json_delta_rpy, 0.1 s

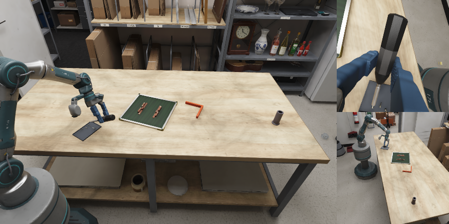R 427 -307 111, -35 -40 -85, -87 47 14, 32. Base. Camera -473 -708 926, 77 2 -63, 3 -100 1

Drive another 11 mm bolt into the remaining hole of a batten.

{"arm": {"position": {"x": 14.8, "y": -10.6, "z": 6.0}, "rotation": {"roll": -2.9, "pitch": 0.8, "yaw": 2.9}, "grip": 0.01}}
